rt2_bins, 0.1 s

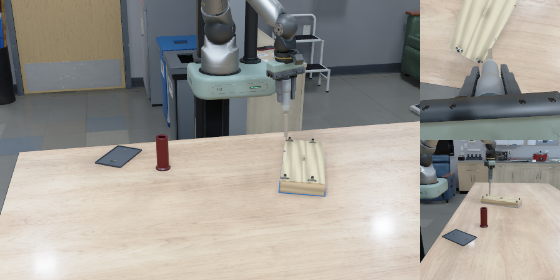R 482 121 223, -2 7 -100, 23 -97 -8, 35. Base. Camera 2040 -420 771, -90 17 -39, 19 98 0

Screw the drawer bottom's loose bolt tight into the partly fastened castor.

0 124 129 128 129 128 114 197 128 128 128
